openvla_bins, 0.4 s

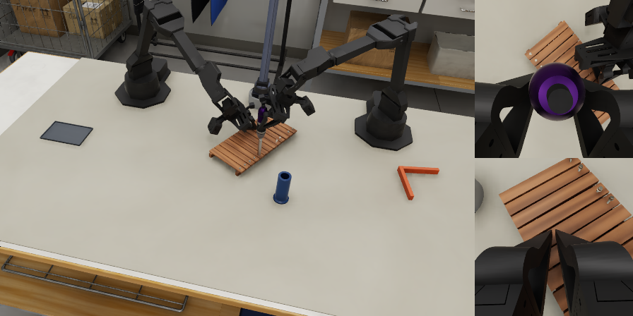R 59 -109 1359, 58 44 69, 31 66 -68, 4. L 75 -104 1185, -47 65 60, -6 -70 71, 29. Camera 887, 4 -73 -69

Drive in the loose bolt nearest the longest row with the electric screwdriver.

128 128 128 128 128 128 16 129 124 124 128 128 128 97
